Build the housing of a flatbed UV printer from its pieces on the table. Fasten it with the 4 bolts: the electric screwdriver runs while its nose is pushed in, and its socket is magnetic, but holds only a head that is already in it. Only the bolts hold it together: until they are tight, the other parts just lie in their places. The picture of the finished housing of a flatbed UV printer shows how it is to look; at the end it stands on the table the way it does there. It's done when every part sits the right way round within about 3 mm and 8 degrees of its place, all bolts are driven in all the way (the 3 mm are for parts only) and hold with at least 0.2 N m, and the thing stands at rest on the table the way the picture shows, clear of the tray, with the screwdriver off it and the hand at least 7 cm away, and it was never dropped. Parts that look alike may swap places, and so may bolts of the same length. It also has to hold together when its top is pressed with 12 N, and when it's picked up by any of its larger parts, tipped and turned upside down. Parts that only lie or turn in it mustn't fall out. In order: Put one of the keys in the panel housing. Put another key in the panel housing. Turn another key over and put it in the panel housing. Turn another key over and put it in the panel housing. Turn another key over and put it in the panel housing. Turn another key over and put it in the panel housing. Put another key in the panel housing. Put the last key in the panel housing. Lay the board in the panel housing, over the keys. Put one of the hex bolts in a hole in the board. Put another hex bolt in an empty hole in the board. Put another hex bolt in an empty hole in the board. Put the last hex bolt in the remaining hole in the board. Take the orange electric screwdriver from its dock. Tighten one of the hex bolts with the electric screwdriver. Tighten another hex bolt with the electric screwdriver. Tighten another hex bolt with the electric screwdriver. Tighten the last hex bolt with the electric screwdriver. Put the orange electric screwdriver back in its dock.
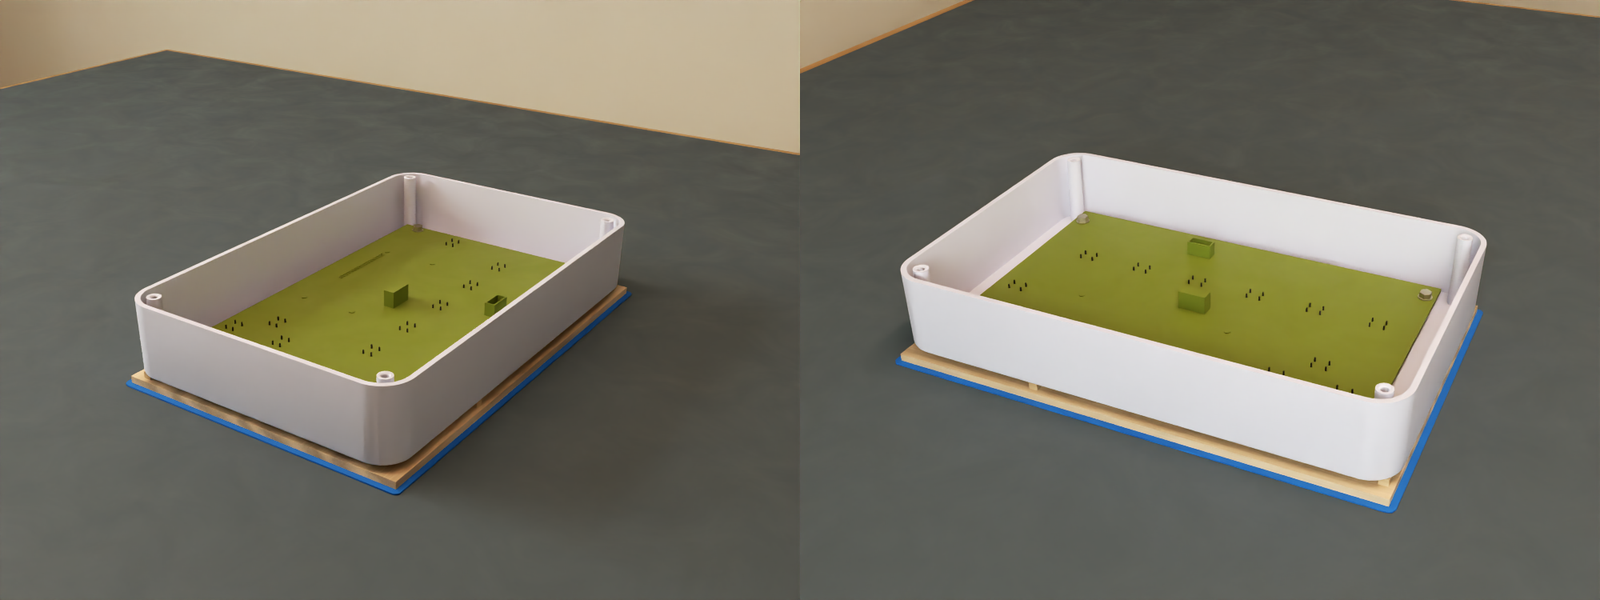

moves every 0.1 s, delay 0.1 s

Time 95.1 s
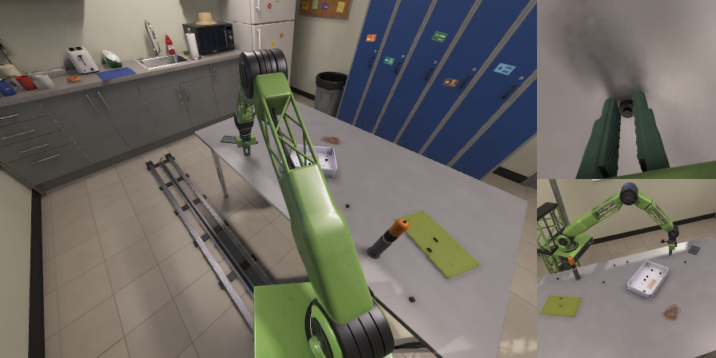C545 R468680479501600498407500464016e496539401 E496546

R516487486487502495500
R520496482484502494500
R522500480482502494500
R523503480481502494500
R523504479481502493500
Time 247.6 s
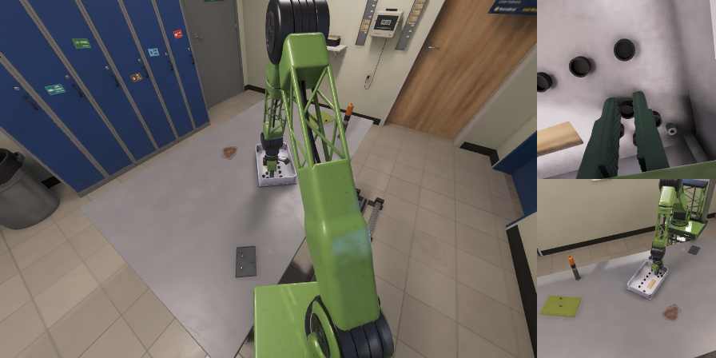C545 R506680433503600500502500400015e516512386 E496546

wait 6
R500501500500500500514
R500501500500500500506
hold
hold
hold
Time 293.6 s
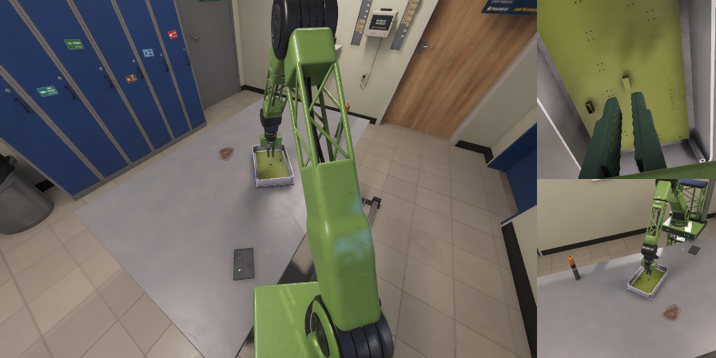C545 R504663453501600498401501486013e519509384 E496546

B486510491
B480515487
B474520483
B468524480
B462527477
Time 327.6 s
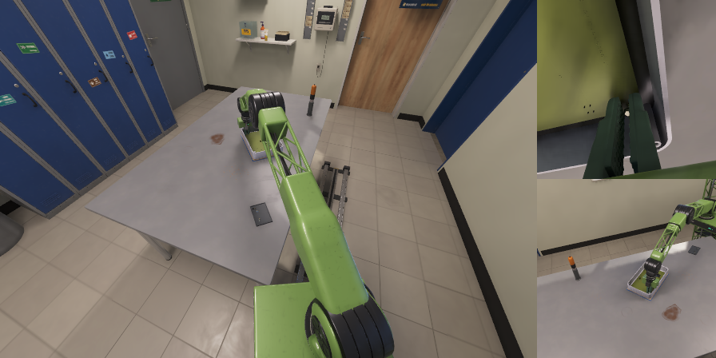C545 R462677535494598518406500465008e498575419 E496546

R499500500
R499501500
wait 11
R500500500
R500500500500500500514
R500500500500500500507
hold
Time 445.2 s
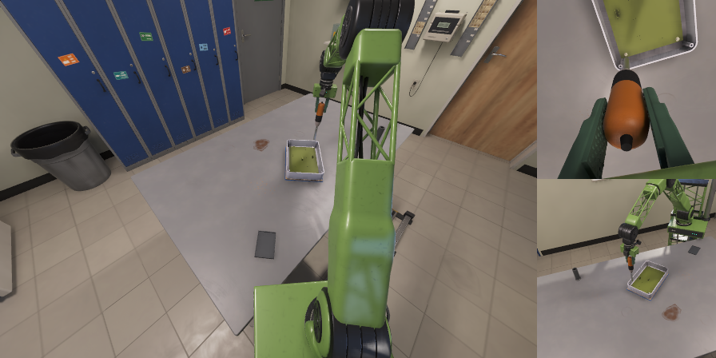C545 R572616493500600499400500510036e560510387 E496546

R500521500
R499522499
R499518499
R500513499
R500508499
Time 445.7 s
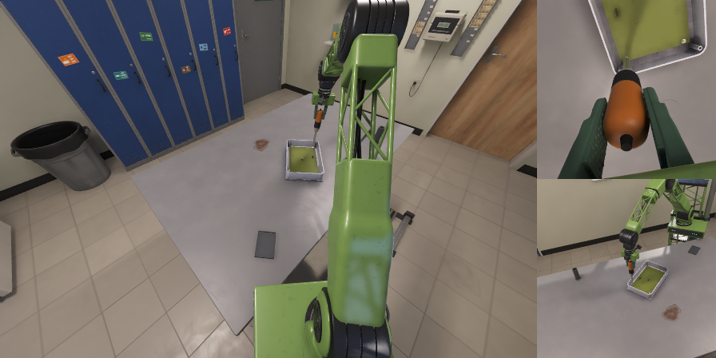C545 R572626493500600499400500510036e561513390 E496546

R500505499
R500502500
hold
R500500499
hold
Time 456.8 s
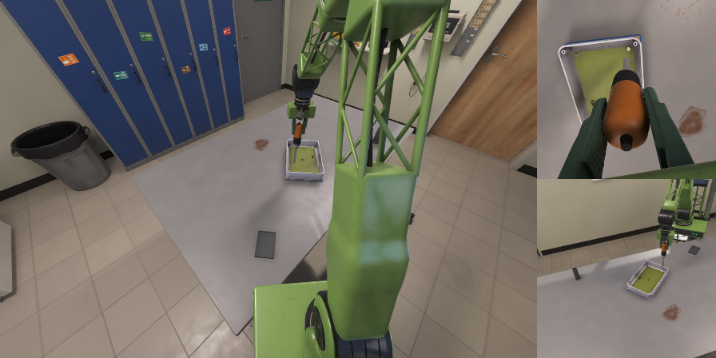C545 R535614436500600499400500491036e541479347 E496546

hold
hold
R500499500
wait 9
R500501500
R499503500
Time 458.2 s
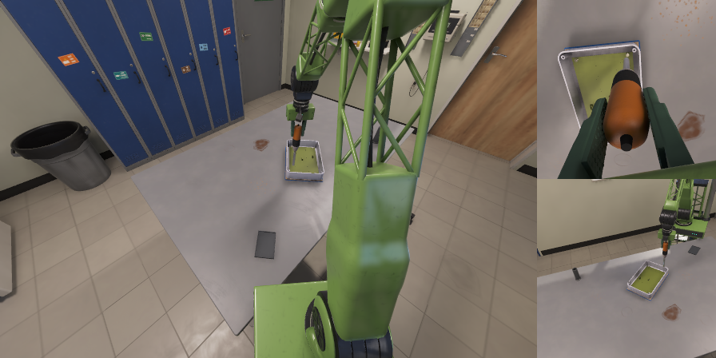C545 R534615434500600499400500491036e540478346 E496546

R499510500
R498516500
R498522500
R499523499
R500519499
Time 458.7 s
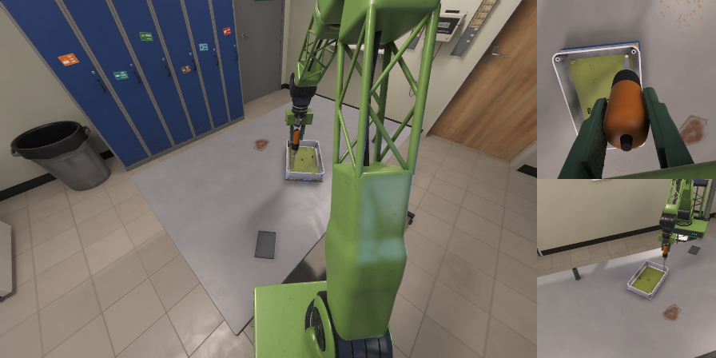C545 R533622434500600499400500491036e540481350 E496546

R500512500
R500507500
R500504500
R500502500
hold
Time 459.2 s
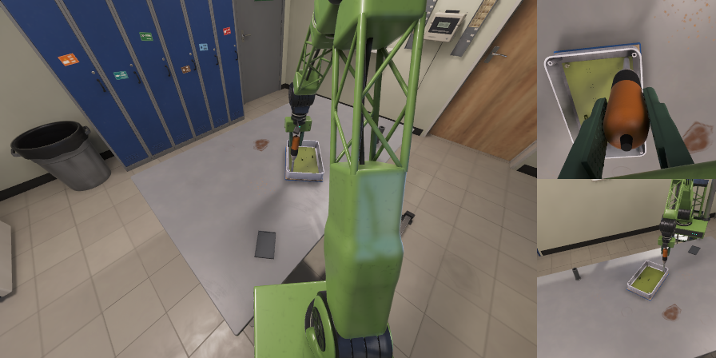C545 R533629434501600499400500491036e539483354 E496546

R499500500
hold
R500500499
hold
R501501499
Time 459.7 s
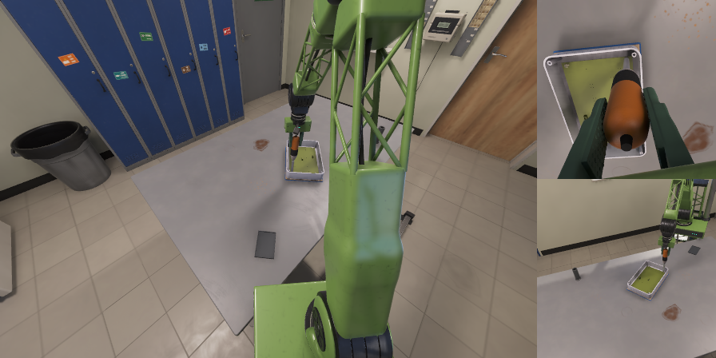C545 R533630434501600499400501490036e539483354 E496546

R501501500
R501500500
R500500501
hold
hold
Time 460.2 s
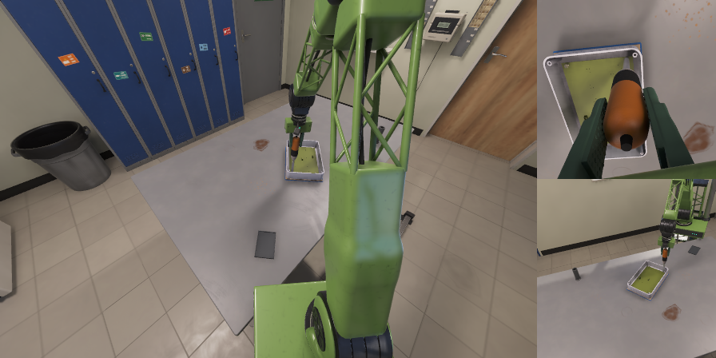C545 R534630434501600499400500491036e539484355 E496546

R499501500
hold
R500501500
hold
R501501500
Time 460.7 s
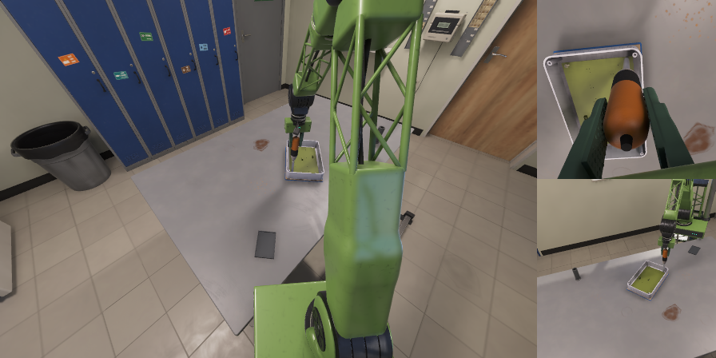C545 R533630434501600498400501490036e539484355 E496546

R501500500
hold
hold
hold
hold
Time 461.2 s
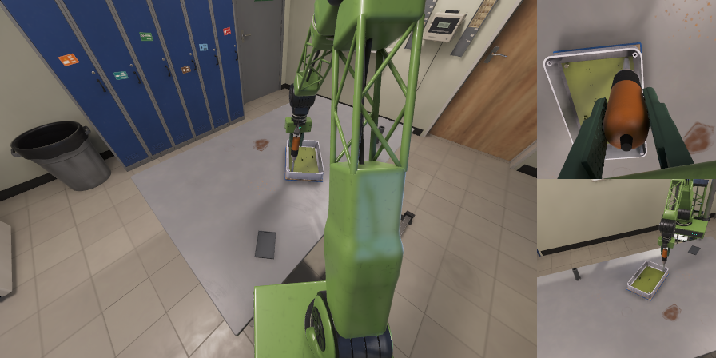C545 R534630434500600499400500491036e539484355 E496546

hold
hold
hold
hold
hold
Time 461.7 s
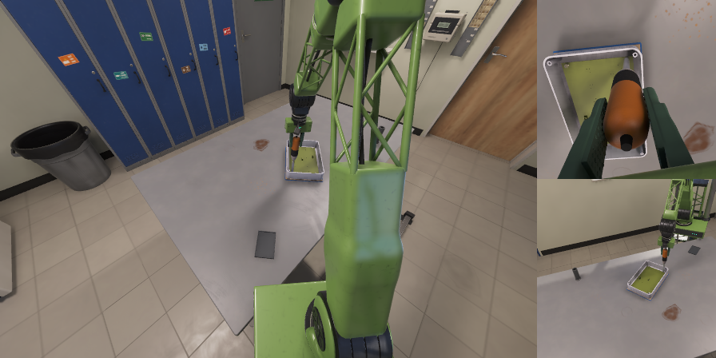C545 R534630434500600499400500491036e539484355 E496546

hold
hold
hold
hold
R500501501
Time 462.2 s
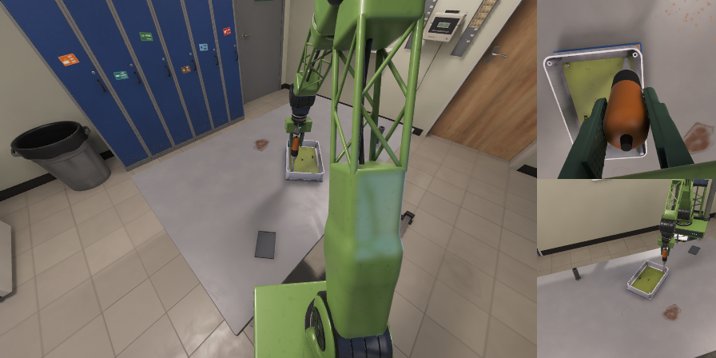C545 R534630434500600499400500491036e539484355 E496546

R500502501
R500503500
R501503500
R501503500
R500503500
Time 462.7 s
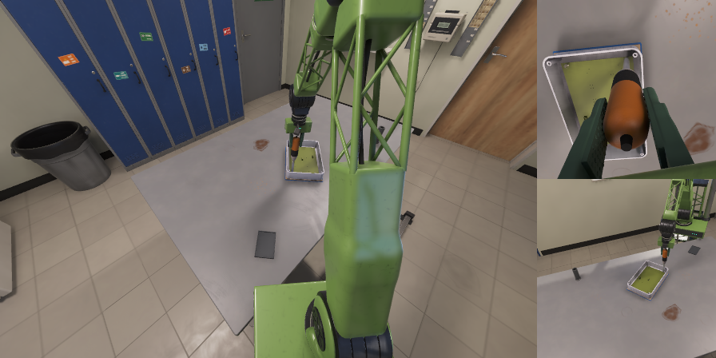C545 R534631434500600498400500491036e540484355 E496546

hold
R499503500
hold
R500503500
hold
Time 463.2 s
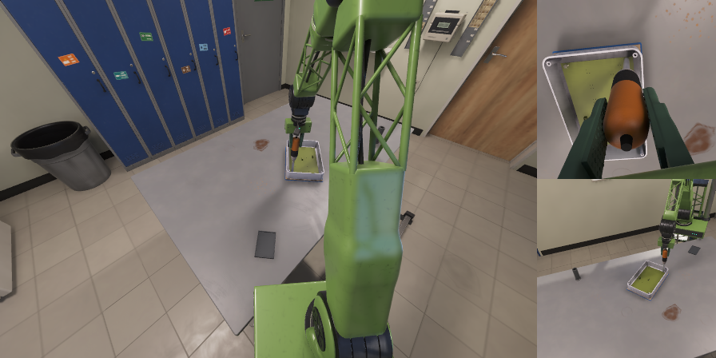C545 R534631434501600498400501491036e539484356 E496546

hold
hold
R500503500
hold
hold
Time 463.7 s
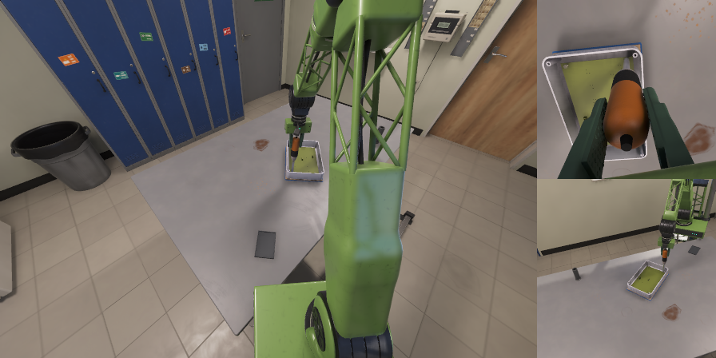C545 R534631434500600499400500491036e539484356 E496546

R500503500
hold
hold
hold
R500503500
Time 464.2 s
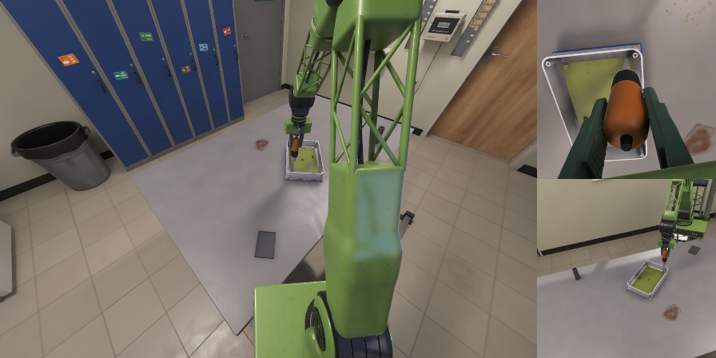C545 R534631434501600498400500491036e539484356 E496546

hold
R500503500
hold
R500503500
hold
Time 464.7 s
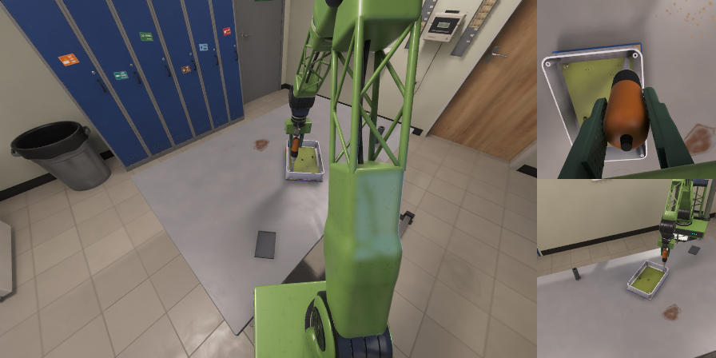C545 R534632434501600499400500491036e539484356 E496546

hold
hold
R500503500
hold
R500503500
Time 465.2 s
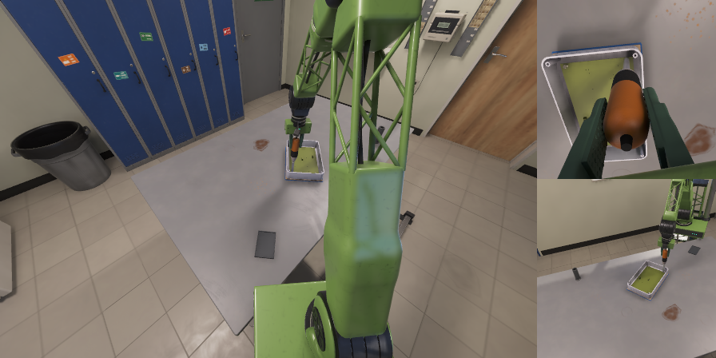C545 R534632434501600499400500491036e539484356 E496546

hold
R500503500
hold
hold
hold
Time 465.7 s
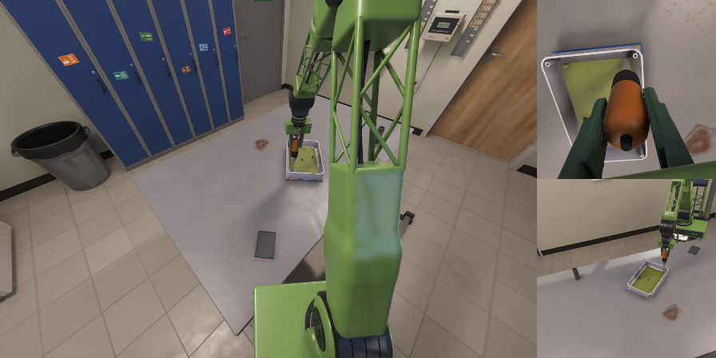C545 R534632434501600499400500490036e539485356 E496546

hold
hold
hold
hold
hold
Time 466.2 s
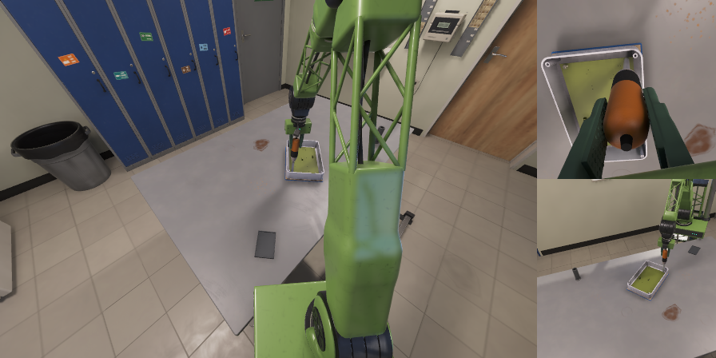C545 R534632434501600499400500491036e539485356 E496546

hold
hold
hold
hold
hold
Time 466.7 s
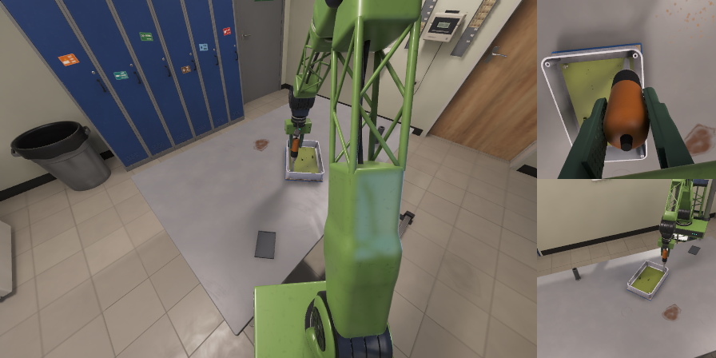C545 R534632434501600499400500491036e539485356 E496546

hold
hold
hold
hold
hold
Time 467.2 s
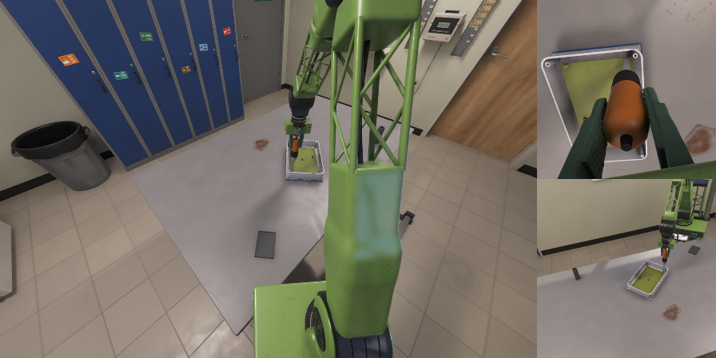C545 R534632434501600499400500491036e539485356 E496546

hold
hold
hold
hold
hold
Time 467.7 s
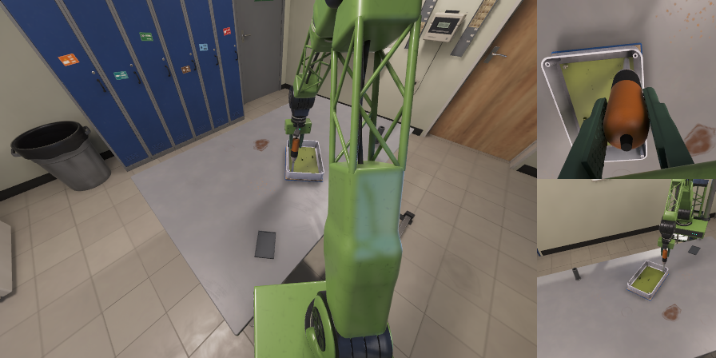C545 R534632434501600499400500491036e539485356 E496546

hold
hold
hold
hold
hold
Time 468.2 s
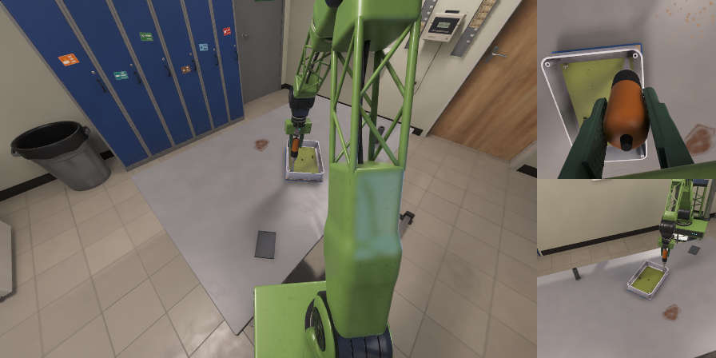C545 R534632434501600499400500491036e539485356 E496546

hold
hold
hold
hold
hold
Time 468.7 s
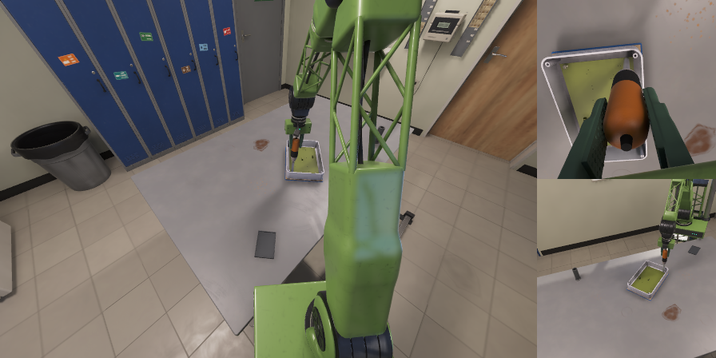C545 R534632434501600499400500491036e539485356 E496546

hold
hold
hold
hold
hold
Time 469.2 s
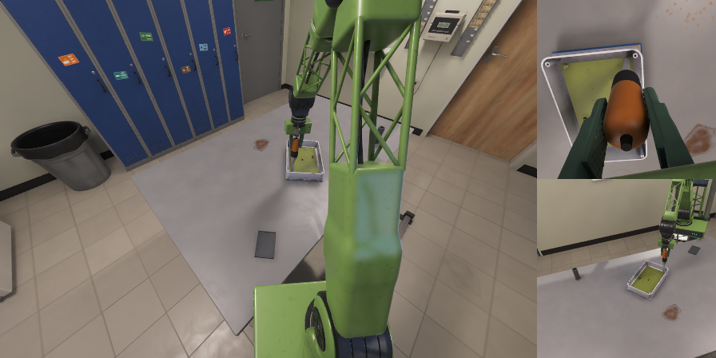C545 R534632434501600499400500491036e539485356 E496546

hold
hold
hold
hold
hold
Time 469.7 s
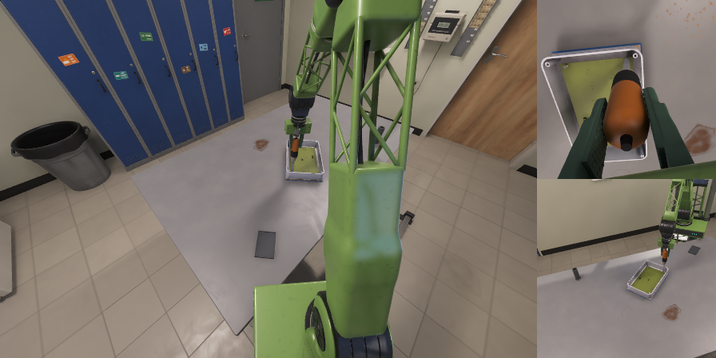C545 R534632434501600499400500491036e539485356 E496546

hold
hold
hold
hold
hold
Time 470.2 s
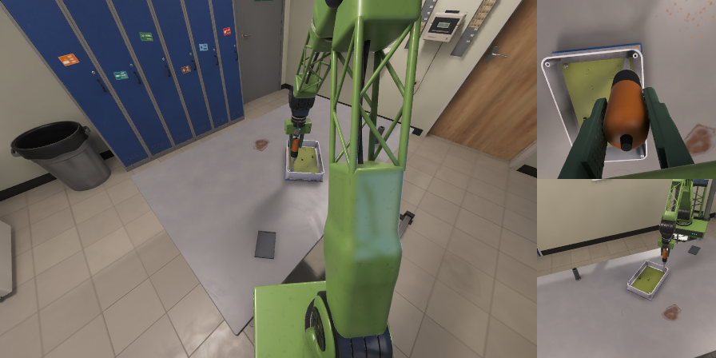C545 R534632434501600499400500491036e539485356 E496546

hold
hold
hold
hold
hold
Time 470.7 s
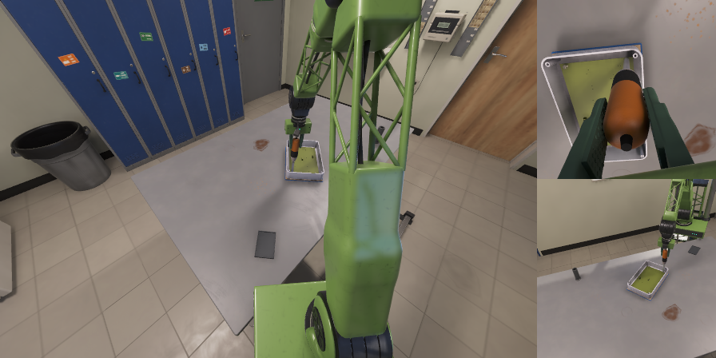C545 R534632434501600499400500491036e539485356 E496546

hold
hold
R500502500
R500501500
R500497500
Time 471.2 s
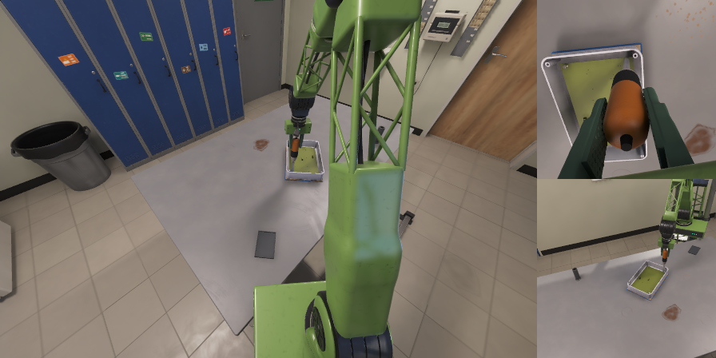C545 R534632434501600499400500491036e539484356 E496546

R500494500
R500489501
R500484503
R501485514
R502490526
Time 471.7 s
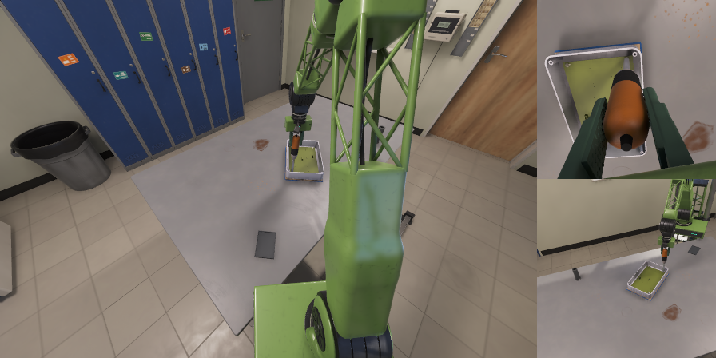C545 R534628435501600498400500491036e539483354 E496546

R502491539500501500500
R502487546
R503488551500501500500
R504490552500501500500
R505490552501501500500
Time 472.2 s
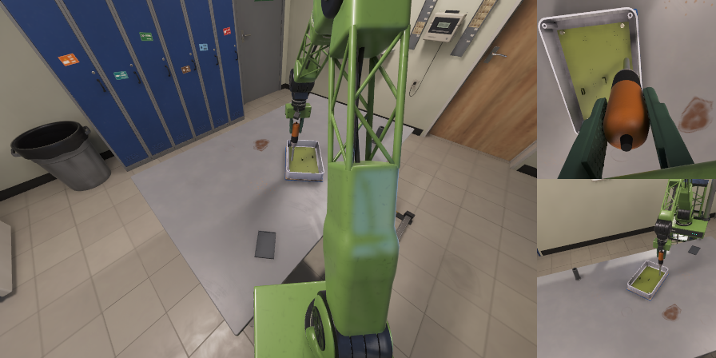C545 R535622455500600498400500492036e540490364 E496546

R504488552501501500500
R505488552501501500500
R505490551501501500500
R506491547501501500500
R505493542
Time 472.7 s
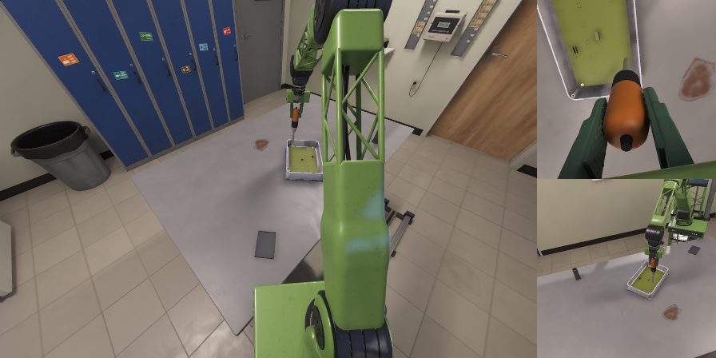C545 R537616482500600498400500493036e541503380 E496546

R504497529500501500500
R502501516
R500501506
R499500502501500500500
hold
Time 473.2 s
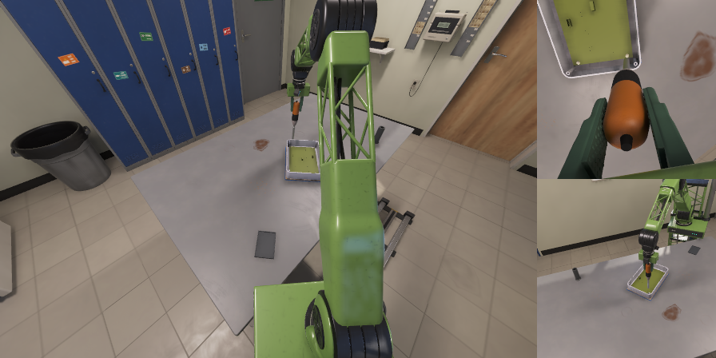C545 R539616496500600498400500495036e542512389 E496546

R500498499
hold
hold
hold
R500499500
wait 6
R500499500
R500501500
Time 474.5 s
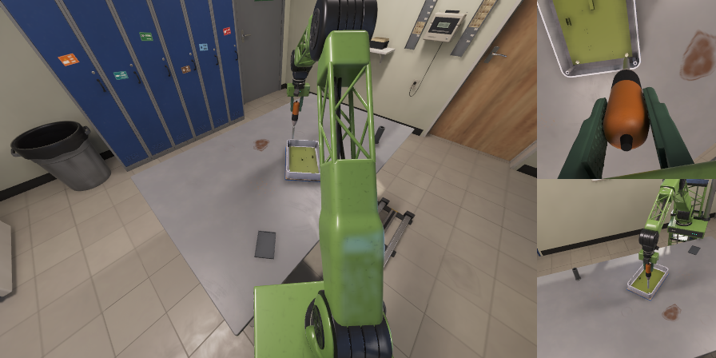C545 R539615496500600499400500495036e542511388 E496546

R500506500
R500513499
R500519499
R500522500
R500520500
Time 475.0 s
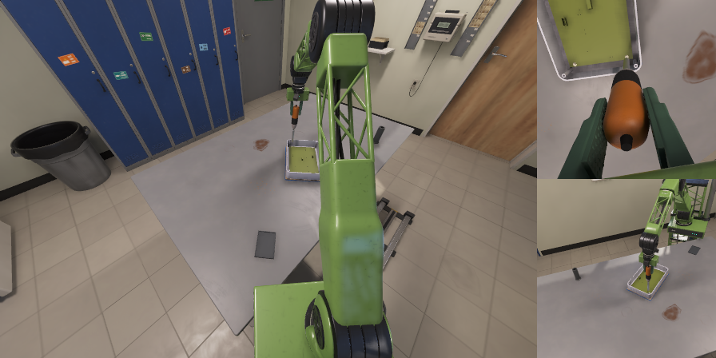C545 R539622496500600499400500495036e542513390 E496546

R500516499
R500509499
R499505500
R499502500
R500500500
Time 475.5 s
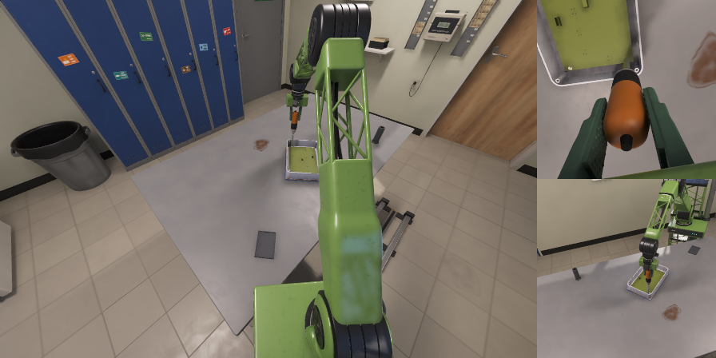C545 R539629496500600499400500495036e542515392 E496546

R501499500
R500500500
hold
R500500499
R501500500
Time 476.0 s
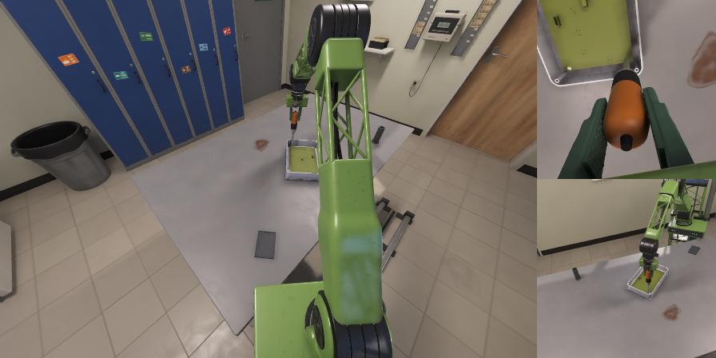C545 R539629496500600499400500495036e542516392 E496546

hold
R500501501
R499502501
hold
R498502500
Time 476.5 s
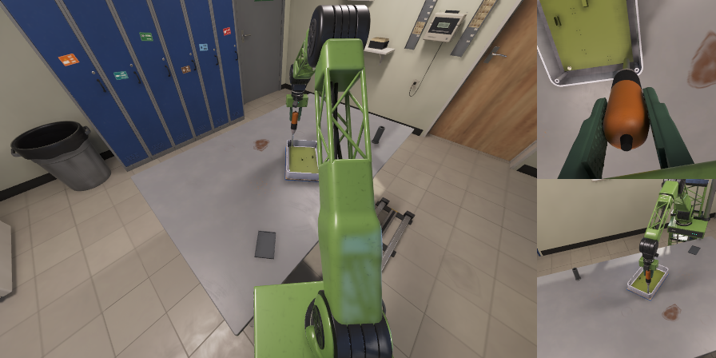C545 R539630496500600498400500495036e542516393 E496546

R499502500
R500503500
hold
R500503500
R500503500
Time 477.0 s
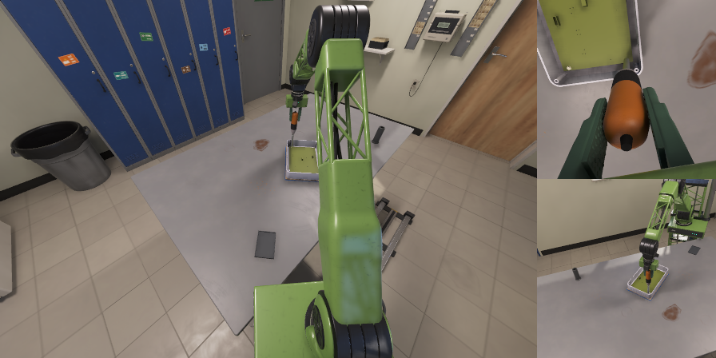C545 R539630496500600499400500495036e542516393 E496546

R501502501
hold
hold
hold
hold
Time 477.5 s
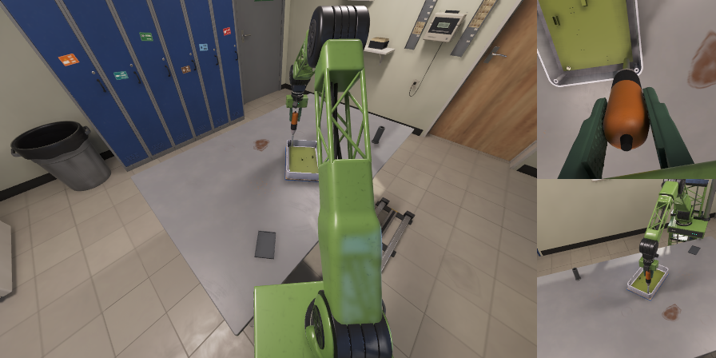C545 R539630496500600499400500495036e542516393 E496546

hold
hold
hold
hold
hold
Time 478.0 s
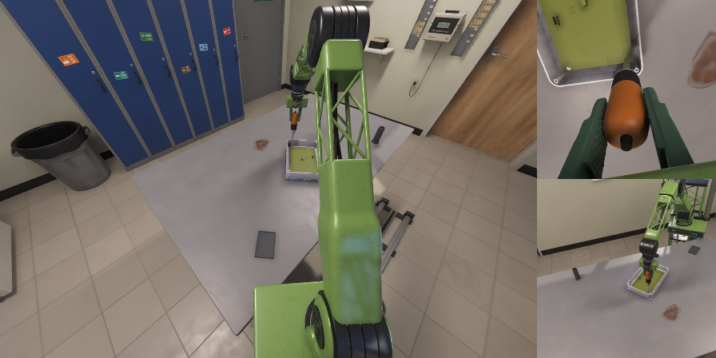C545 R539630496500600499400500495036e542516393 E496546

hold
hold
hold
hold
R500502501
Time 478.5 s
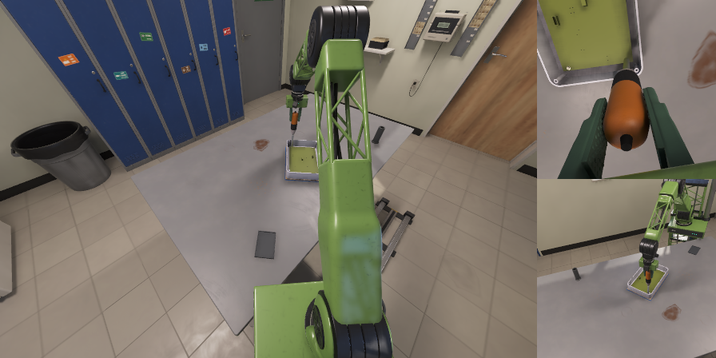C545 R539630496500600499400500495036e542516393 E496546

R500503500
R500504500
R500503500
hold
R500503500
